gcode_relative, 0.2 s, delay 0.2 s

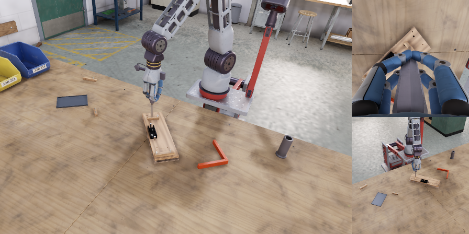R 706 -179 151, -2 0 -100, -100 0 2, 0, tips 21 -2 144, 18 7 145, -18 3 145, -18 -7 145. Base. Camera 1562 265 764, -75 -28 -59, -42 91 9

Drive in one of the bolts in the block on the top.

G4 P0
